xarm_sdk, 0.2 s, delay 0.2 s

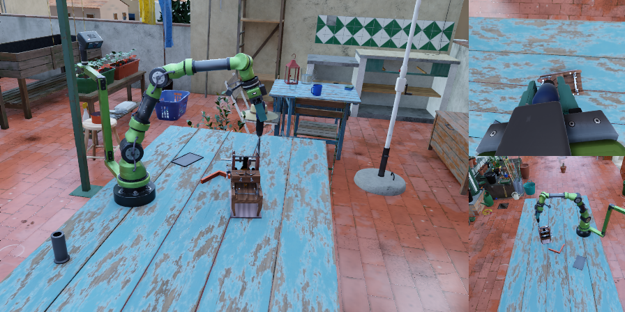R 434 -268 367, 33 -20 -92, -52 -85 0, 39. Camera -461 -1364 811, 53 75 -40, 83 -56 4
arm.set_servo_cartesian([434.2, -268.2, 367.4, 179.8, -22.7, -31.3])
arm.set_gripper_position(350)

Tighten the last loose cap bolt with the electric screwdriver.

arm.set_servo_cartesian([435.2, -267.9, 360.6, 179.6, -22.6, -31.2])
arm.set_gripper_position(2)
